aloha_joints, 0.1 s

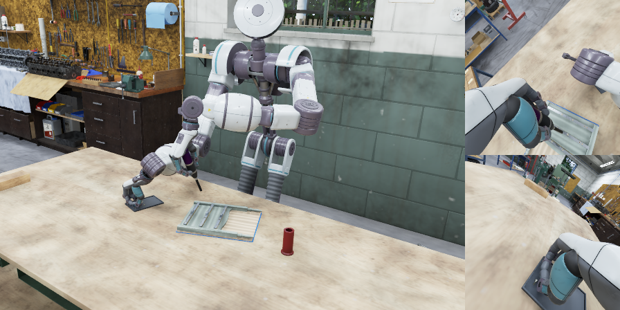R joints 47 0 -15 70 -30 -109 99, 753 -213 762, 0 0 -100, -7 -100 0, 0, tips 24 51 133, 28 66 135, 9 54 90. L joints 89 33 -73 90 68 -89 41, 728 95 1011, -44 11 -89, -87 19 45, 23, tips 21 -30 153, 35 -72 154, 7 -74 153. Torso joints 526. Base. Camera 1921 1086 1608, -79 -52 -33, -56 83 3
[1.546, 0.580, -1.283, 1.569, 1.184, -1.560, 0.708, 0.19, 0.021, -0.030, 0.153, 0.035, -0.072, 0.154, 0.007, -0.074, 0.153, 0.815, -0.003, -0.263, 1.224, -0.519, -1.898, 1.726, 0.00, 0.024, 0.051, 0.133, 0.028, 0.066, 0.135, 0.009, 0.054, 0.090, 0.526, 0.000, 0.000, 0.000]

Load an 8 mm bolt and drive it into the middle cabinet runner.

[1.547, 0.580, -1.282, 1.569, 1.185, -1.562, 0.708, 0.07, 0.025, -0.065, 0.142, 0.030, -0.054, 0.147, 0.007, -0.055, 0.144, 0.815, -0.003, -0.263, 1.223, -0.518, -1.897, 1.726, 0.00, 0.024, 0.052, 0.132, 0.028, 0.064, 0.134, 0.009, 0.054, 0.086, 0.526, 0.000, 0.000, 0.000]
